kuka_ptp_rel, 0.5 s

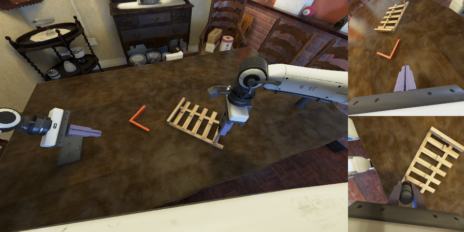R joints 79 57 -88 117 -99 87 -13, 399 -239 147, 0 -1 -100, 96 -28 0, 29. L joints 21 61 -28 93 95 -67 89, 471 289 96, 21 -58 -79, -95 7 -31, 2. Torso joints 399. Base. Head -7 53. Camera 143 -9 600, 60 -8 -79, -13 -99 0

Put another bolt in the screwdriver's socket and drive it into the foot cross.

R: PTP_REL {A1 -0.17, A2 0.16, A3 -0.08, A4 -0.03, A5 -0.16, A6 -0.19, A7 -0.17}
R: GRIP(0.0)
L: PTP_REL {A1 -10.69, A2 -13.16, A3 6.00, A4 0.15, A5 16.28, A6 11.49, A7 2.28}
L: GRIP(0.0)
